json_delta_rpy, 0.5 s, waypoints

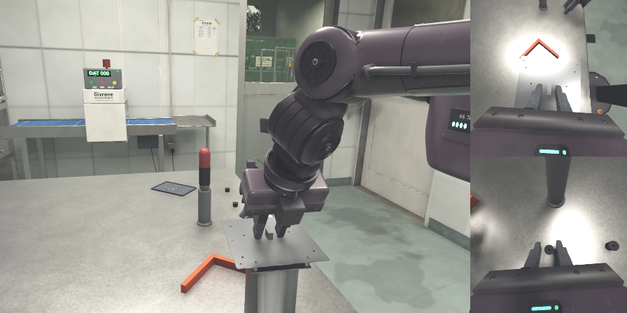R 400 -459 19, 58 0 -82, 0 -100 0, 30. L 499 -33 207, -3 -49 -87, -100 8 0, 26. Base. Camera 681 395 447, -26 -93 -25, -96 27 3

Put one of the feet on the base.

{"right": {"position": {"x": 0.0, "y": -0.3, "z": -0.2}, "rotation": {"roll": 0.3, "pitch": 0.4, "yaw": -0.5}, "grip": 0.00}, "left": {"position": {"x": -0.3, "y": -0.5, "z": -0.1}, "rotation": {"roll": -0.3, "pitch": 0.0, "yaw": 0.1}}, "base": {"forward": -0.1, "left": -0.4, "turn_left": 0.0}}
